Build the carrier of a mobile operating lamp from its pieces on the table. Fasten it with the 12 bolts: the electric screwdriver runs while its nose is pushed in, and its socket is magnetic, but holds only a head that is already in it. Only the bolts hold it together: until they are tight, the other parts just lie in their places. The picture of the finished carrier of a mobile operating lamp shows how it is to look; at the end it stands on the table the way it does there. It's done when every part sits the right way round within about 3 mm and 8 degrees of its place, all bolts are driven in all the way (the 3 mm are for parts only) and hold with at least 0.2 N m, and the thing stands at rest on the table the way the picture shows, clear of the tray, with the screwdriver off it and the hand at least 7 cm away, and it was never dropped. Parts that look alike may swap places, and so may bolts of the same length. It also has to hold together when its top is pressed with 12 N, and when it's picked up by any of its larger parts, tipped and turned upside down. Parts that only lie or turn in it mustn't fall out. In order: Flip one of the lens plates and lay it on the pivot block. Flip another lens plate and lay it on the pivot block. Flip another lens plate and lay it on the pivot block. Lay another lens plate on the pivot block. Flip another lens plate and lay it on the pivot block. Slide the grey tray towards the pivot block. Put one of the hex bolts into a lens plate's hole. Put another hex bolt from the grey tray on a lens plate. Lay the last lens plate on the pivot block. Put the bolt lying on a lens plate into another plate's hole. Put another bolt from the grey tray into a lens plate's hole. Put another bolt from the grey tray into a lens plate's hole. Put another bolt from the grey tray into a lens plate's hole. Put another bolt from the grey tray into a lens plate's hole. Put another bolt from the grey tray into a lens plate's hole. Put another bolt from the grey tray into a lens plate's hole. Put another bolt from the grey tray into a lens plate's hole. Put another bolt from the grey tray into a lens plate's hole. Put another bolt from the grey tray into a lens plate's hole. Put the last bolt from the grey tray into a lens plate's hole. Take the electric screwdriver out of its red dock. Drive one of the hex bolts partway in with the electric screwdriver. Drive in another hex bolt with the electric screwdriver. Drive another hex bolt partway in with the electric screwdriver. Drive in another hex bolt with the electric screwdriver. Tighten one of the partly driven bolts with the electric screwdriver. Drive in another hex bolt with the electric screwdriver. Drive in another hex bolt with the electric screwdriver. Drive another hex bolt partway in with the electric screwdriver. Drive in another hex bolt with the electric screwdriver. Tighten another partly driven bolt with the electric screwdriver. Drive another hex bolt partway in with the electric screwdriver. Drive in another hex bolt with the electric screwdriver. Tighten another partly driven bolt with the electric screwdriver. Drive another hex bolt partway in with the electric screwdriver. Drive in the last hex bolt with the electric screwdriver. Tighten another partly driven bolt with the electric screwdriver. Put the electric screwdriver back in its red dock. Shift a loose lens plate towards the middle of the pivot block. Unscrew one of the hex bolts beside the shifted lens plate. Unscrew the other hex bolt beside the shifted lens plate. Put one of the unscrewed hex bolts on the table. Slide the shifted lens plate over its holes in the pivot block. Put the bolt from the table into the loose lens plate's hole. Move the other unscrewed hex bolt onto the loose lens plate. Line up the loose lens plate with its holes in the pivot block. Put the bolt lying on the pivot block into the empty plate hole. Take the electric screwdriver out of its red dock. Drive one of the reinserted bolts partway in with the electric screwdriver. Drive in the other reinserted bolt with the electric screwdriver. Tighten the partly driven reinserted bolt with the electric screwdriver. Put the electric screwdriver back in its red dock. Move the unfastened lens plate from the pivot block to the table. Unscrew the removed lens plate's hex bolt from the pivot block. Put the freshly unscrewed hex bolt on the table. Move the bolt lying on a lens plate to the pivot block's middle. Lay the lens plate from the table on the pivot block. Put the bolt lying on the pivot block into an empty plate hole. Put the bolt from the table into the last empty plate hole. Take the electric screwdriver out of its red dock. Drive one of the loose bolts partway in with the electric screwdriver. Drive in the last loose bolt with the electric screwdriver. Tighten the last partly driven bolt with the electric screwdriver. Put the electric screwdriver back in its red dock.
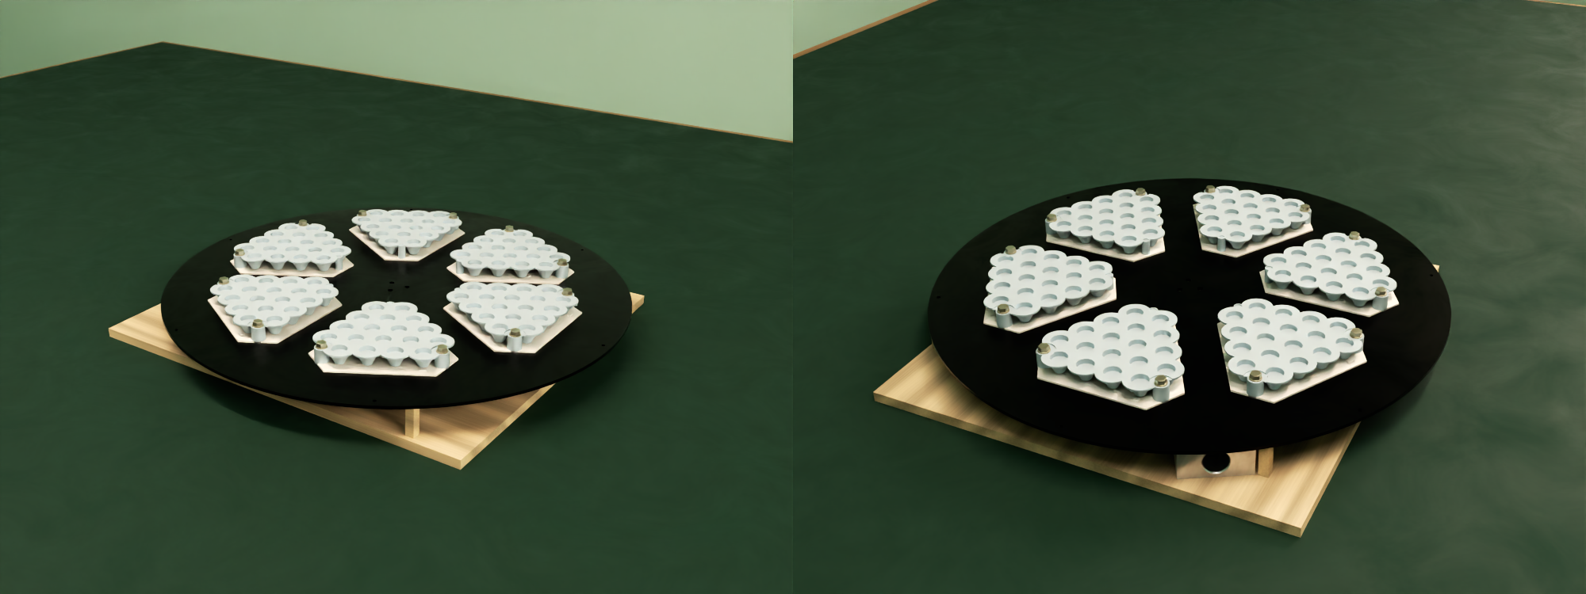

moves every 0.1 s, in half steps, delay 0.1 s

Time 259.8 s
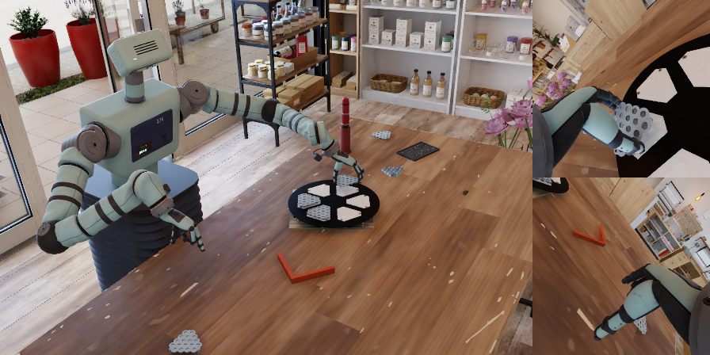C529 R430718555502600499589498455059t513489603i513586605m505537562e342704552 L557737663501600501401501513068t513501604i518420605m503420605e492695730

hold
hold
L497498500
L497500500
